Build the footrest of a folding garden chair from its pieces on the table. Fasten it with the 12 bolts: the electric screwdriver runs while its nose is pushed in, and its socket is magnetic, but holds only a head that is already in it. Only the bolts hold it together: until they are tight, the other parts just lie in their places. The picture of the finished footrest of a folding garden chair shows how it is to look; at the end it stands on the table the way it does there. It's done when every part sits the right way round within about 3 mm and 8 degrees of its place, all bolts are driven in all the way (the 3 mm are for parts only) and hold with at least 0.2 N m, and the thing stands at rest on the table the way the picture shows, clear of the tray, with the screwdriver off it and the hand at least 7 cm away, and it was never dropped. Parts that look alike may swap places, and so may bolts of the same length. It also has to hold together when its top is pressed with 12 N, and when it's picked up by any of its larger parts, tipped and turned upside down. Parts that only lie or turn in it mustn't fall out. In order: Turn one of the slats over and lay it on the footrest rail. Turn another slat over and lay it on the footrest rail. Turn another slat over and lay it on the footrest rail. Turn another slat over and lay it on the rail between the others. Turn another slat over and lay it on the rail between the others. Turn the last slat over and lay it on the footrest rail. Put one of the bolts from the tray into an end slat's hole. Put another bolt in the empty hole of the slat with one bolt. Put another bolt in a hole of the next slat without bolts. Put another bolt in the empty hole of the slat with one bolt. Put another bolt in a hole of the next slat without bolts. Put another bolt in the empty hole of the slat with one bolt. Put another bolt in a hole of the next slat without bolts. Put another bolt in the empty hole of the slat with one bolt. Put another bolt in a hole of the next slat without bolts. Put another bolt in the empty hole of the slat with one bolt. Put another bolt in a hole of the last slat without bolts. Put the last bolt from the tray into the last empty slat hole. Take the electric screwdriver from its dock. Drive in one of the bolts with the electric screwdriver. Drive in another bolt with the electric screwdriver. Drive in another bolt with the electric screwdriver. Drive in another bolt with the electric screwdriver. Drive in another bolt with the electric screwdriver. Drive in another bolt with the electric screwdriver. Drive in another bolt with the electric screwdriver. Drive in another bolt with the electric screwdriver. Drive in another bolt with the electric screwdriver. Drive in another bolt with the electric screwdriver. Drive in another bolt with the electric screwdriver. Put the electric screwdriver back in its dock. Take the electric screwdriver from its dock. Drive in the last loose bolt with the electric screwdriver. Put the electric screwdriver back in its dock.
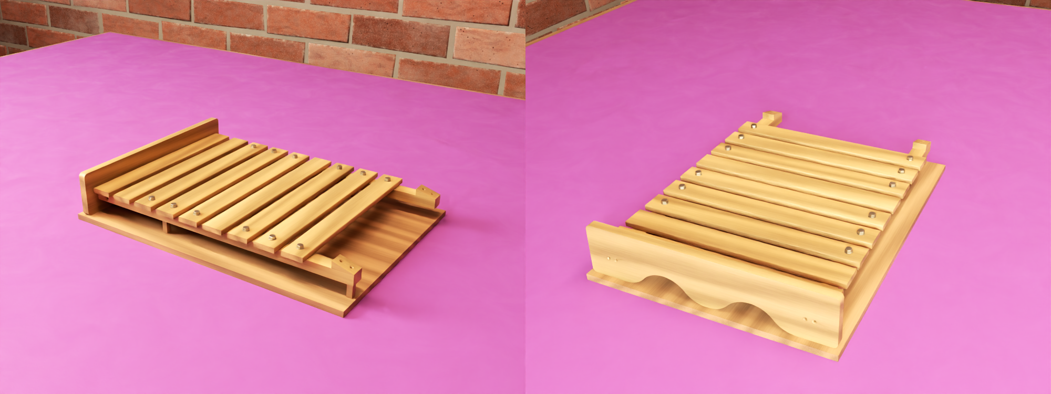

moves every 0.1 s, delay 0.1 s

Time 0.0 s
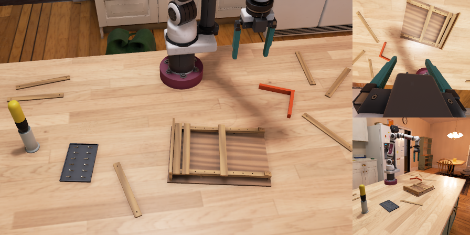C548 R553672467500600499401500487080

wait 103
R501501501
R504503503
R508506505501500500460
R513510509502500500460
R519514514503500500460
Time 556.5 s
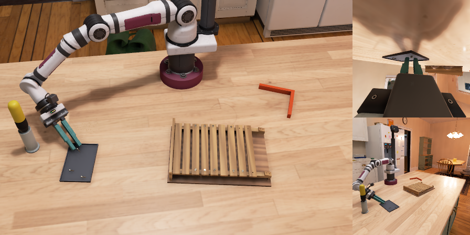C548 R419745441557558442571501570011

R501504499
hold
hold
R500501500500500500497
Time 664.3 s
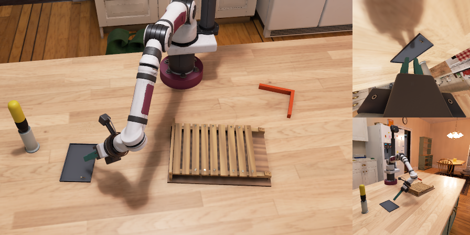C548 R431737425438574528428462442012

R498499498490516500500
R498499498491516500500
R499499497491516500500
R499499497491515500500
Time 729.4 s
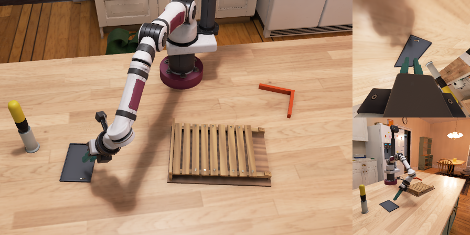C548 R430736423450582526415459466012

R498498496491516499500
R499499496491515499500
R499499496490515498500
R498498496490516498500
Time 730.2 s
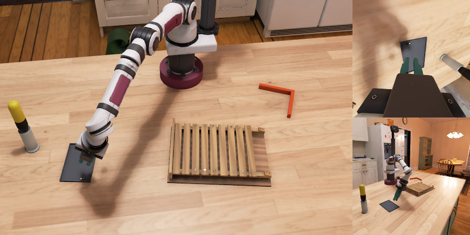C548 R429735420466591522410461521012

R498498496490515498500
R499498495490515498500
R499498495491516498500
R498498495491516498500
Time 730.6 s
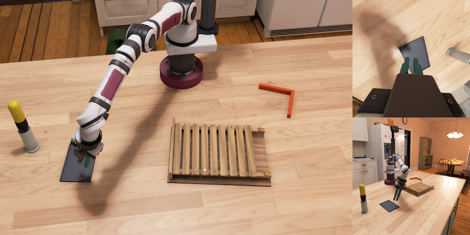C548 R429734418473595516418469547012

R498498495491516498500
R498499494491516499500
R498500494490516499500
R498500495490515498500
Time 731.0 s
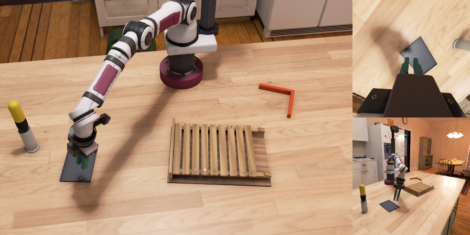C548 R428734416478597509432478570012

R498502495491515498500
R498503496492514498500
R498504497492513499500
R498504497493511499500
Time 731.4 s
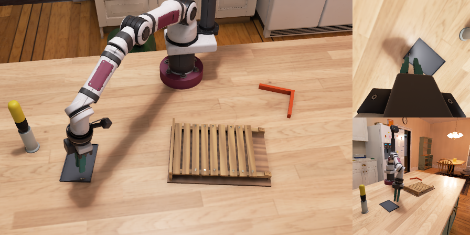C548 R427734414482598500450490586012

R499505498495508499500
R499506498496506499500
R499506498497504500500
R499505500499502500500
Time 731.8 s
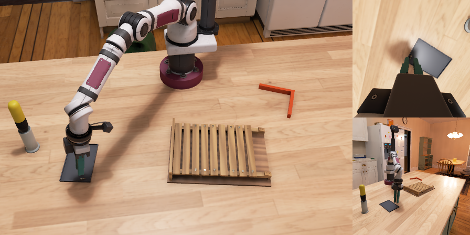C548 R426737413483598494462499592012

hold
hold
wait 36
R500501500
R499504499
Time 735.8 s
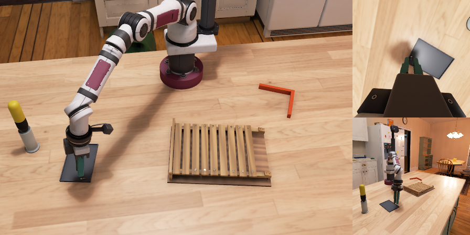C548 R426738413483598494463499593012

R498507499
R497512499
R496516499500501500500
R497515499
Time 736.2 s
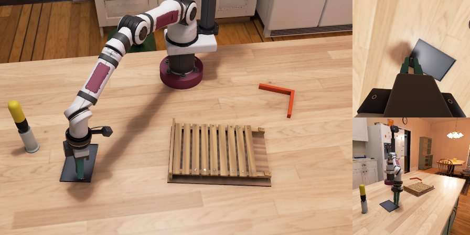C548 R425741412483598494463499593012

R498511500
R499508500
R500505500500500500497
hold
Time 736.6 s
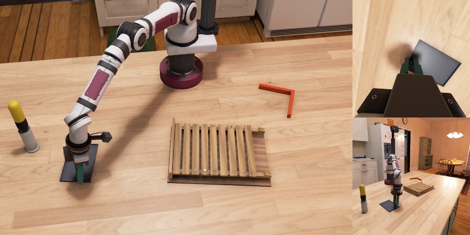C548 R424747412483598494464499593012

hold
R500503500500500500497
hold
hold
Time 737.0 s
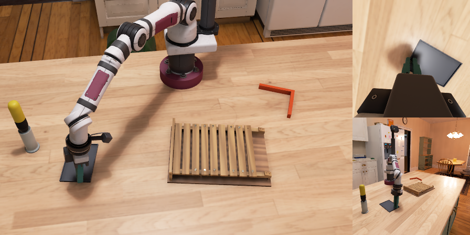C548 R424747412483598494464500593006

hold
R500503501500500500497
hold
R500505501
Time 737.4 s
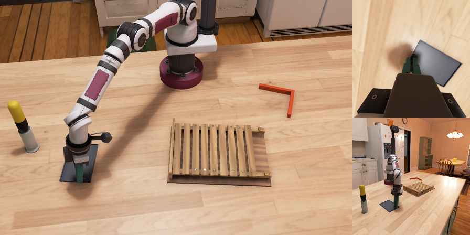C548 R424746412483598494464500593000

hold
R500500500
hold
hold
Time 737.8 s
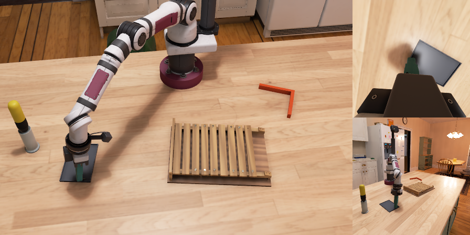C548 R424746412483598494464500593000

hold
hold
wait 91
R500499500
R500494500
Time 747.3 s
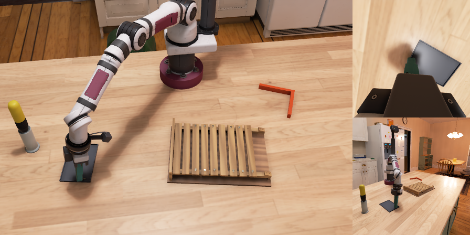C548 R424746412483598494464500593000

R500491500500499500519
R500492500499495500500
R500494500499491501500
R500495500499488501500
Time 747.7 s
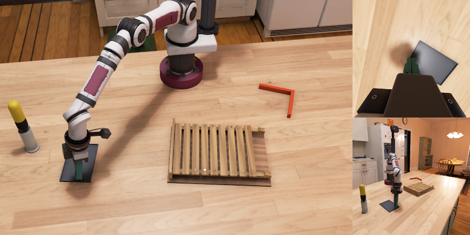C548 R424743412483598492460500591008

R500496500498485501500
R500496500498483501500
R500496501498482501500
R500496502498482501500
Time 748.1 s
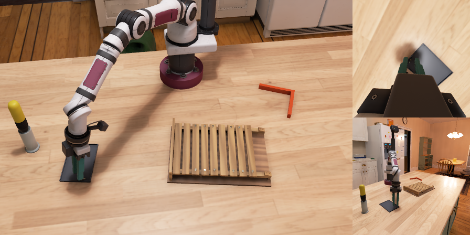C548 R424741412484598485439502579019

R501496502499482502500
R501497502499482502500
R501497503498482501500
R501497503498482501500
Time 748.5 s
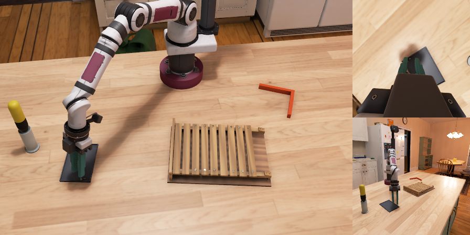C548 R425739413486597479420502559019

R500497502498482501500
R500497502498482501500
R501497502499482501500
R501497502499483501500
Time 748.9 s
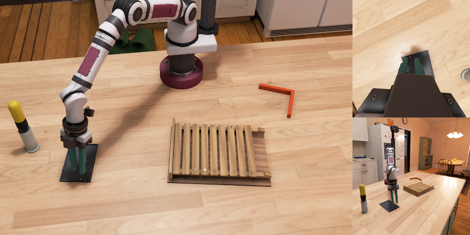C548 R425738414491596472406501535019

R501497503498484501500
R501498503498486501500
R500500502499488501500
R500501501499490501500
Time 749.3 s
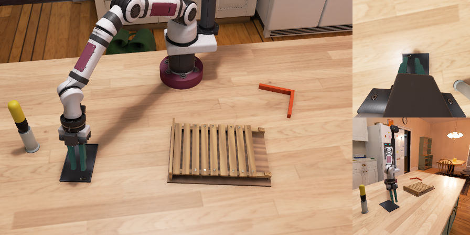C548 R425737415496595469401500513019

R500502501499493500500
R501503500500496500500
R501503500
hold
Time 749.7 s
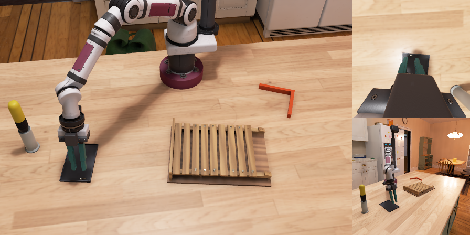C548 R425738415499595468400500503019

hold
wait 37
R500501499
R501504497499500500500
R502509494498500500500
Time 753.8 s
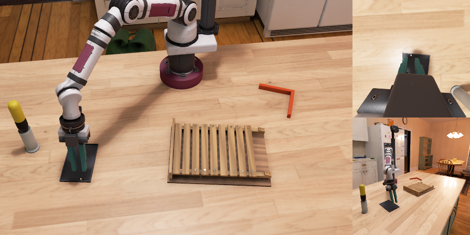C548 R425739415499595468400500503019

R503514492497500500500
R503516493
R501513496499500500500
R500510498
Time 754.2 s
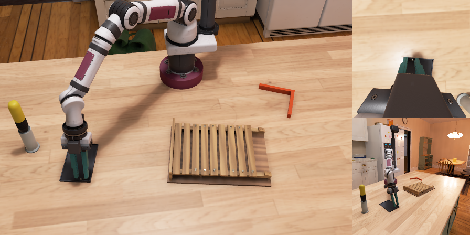C548 R427744412499594465400500503019

R500507499
R500504500
hold
hold
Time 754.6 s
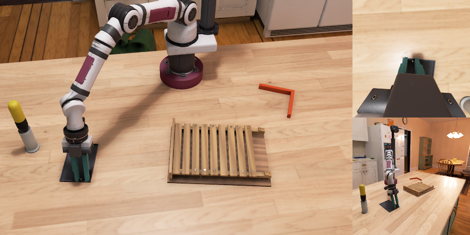C548 R427747411499594465400500503019

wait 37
R500501500
R500501500500500500497
hold
hold
R500501500500500500497
hold
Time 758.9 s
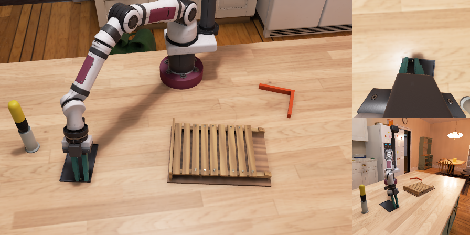C548 R426747412499594465400500503013

R501501500500500500497
hold
R500501500500500500497
hold
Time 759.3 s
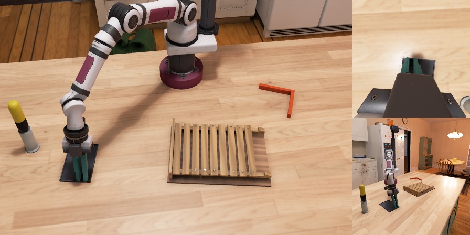C548 R427747412499594465400500503004

R500501500500500500497
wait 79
R500500499
R500496499
R500493500500499500500
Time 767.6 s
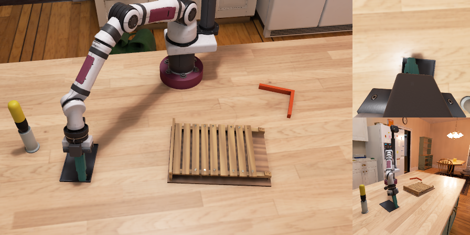C548 R427747412499594465400500503000

R500492501501496501500
R500492501503493501514
R501493500504490501511
R501495501504487502500
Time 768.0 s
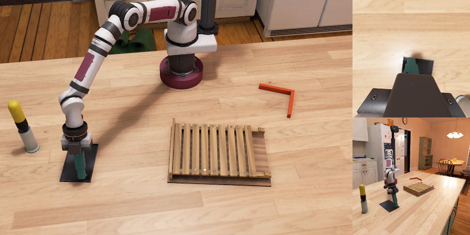C548 R427744412500594467400499498000

R502496501505484503500
R502496501506483503500
R502496502506484503500
R502495502506484503500
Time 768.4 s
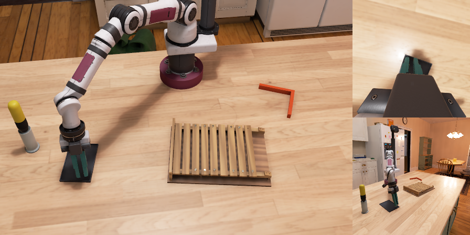C548 R427742412503597474403496475011

R502495502506483502500
R502496503506483502500
R502496503506484503500
R503496502506484503500
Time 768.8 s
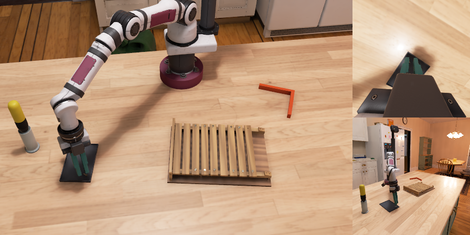C548 R428740413504599484413496451011

R503495501505484503500
R502496502505486502500
R502497502505488502500
R502498501504489502500
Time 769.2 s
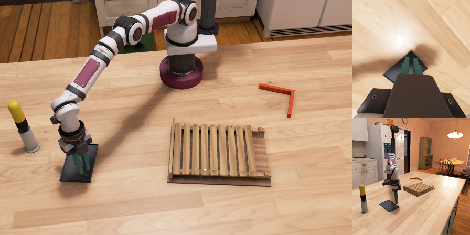C548 R429738414503600494427498432011

R502500500503491501500
R501502500502494501500
R500503500501496501500
R500503501
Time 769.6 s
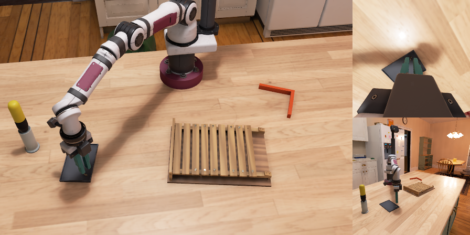C548 R430738414501600499437500422011

hold
hold
hold
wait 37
R499502500
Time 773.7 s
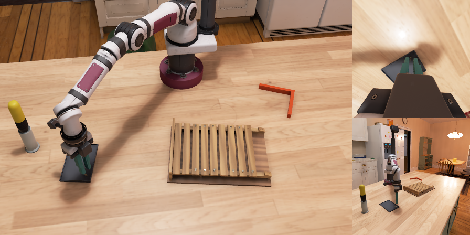C548 R430738415501600499438500421011

R498505501
R497509502
R496514503
R495516503
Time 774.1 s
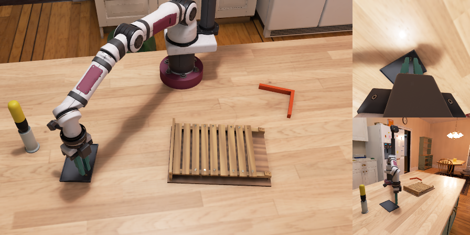C548 R429741415501600499438500421011

R497514502
R499511501
R499508500
R499505500
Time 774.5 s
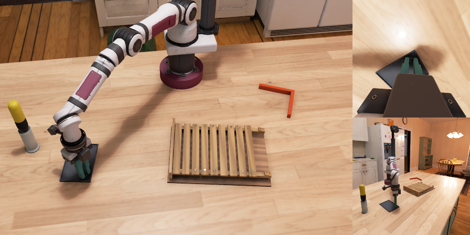C548 R428747416501600499438500421011

hold
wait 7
R500500500500500500497
hold
R500500500500500500506
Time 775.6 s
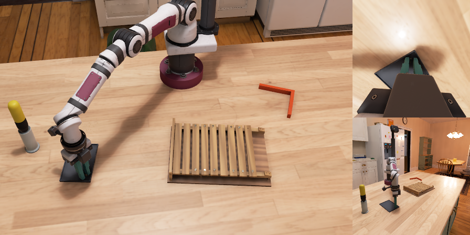C548 R428748416501600499438500421011

R500500500500500500506
R500500500500500500506
hold
hold
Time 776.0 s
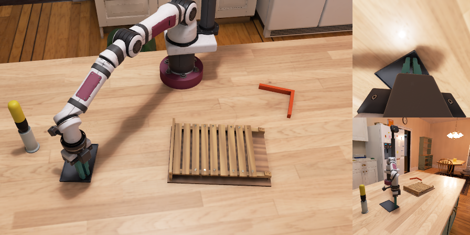C548 R428748416501600499438500421007

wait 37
R500498500
R500494500
R500493501500498500500
R499494502500495500500
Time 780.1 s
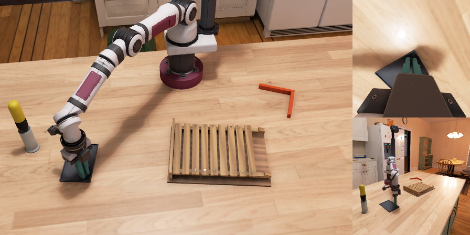C548 R428747416501600499438500421006

R498495503500491500500
R498497504501489500500
R498500505501489500500
R497501505500490500500
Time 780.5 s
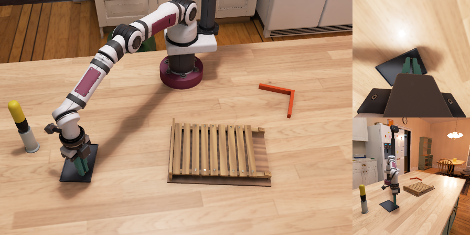C548 R427745417501600499448500415006

R497501504500491500500
R498503502500494500500
R499505501500496500500
R500506501
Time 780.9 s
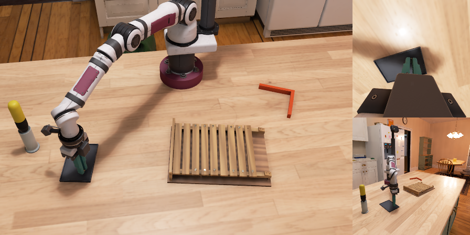C548 R426746419501600500459500409006

R500505500
R500504500500500500515
R501503500500500500505
hold
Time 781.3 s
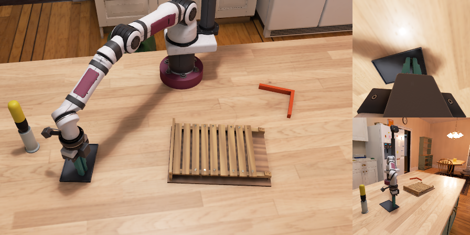C548 R426748419501600500461500408006

R500500499500500500496
hold
R500501500500500500497
hold
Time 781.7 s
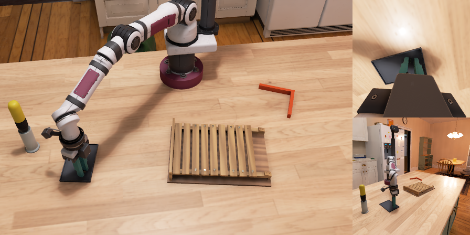C548 R426748419501600500461500408015

hold
hold
hold
hold
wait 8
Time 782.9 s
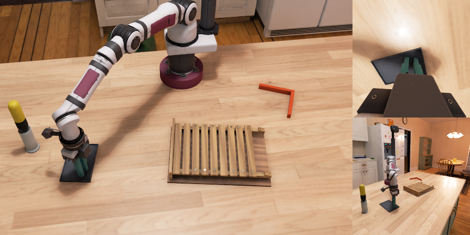C548 R426748419501600500461500408012

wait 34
R500499500
R501495500
R500492500500500502500
R500489500502500505500
R500488500504500508500
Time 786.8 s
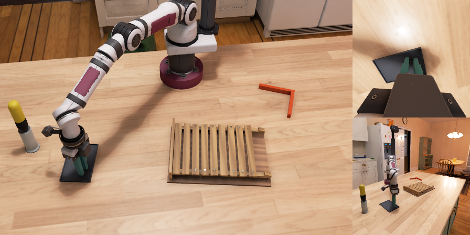C548 R426746419499600500461500408012

R501490499505500511500
R504493499505500514500
R505496499506499515500
R506497498507499516500
